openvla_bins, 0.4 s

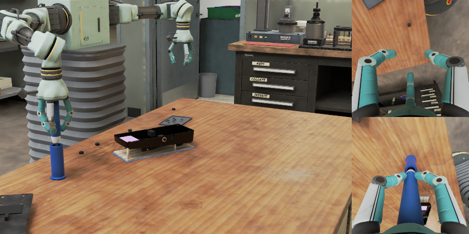R -360 33 1498, 0 97 25, -4 -25 97, 23, tips 0 -18 146, 16 9 146, -19 11 146. L 33 -260 2361, 0 97 26, -97 -7 25, 70, tips 0 43 147, 37 -22 146, -37 -21 147. Base. Camera 576, 0 -97 -26

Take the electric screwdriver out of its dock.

128 83 116 130 128 129 14 128 128 128 127 128 128 128 128 128 128 128 128 128 128 128 125 128 128 128 128 128 128 128 128 128 128 128 128
